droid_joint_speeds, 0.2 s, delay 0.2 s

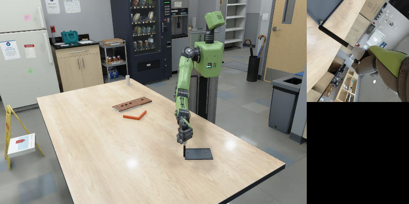R joints 42 15 53 -9 -78, 797 -387 149, 67 -74 -4, 74 67 -3, 0, tips 35 64 102, 20 38 68, 6 37 67, -10 34 61. Torso joints 619. Base. Camera 1765 -569 778, -92 7 -40, 9 99 -4

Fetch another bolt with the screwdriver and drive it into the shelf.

[0.02, 0.00, 0.01, -0.05, 0.00, 1.00, 0.000, 0.000, 0.000, 0.000, 0.000, 0.000, 0.000, 0.000, 0.000, 0.000, 0.000, 0.000, 0.000, 0.000, 0.000, 0.00]
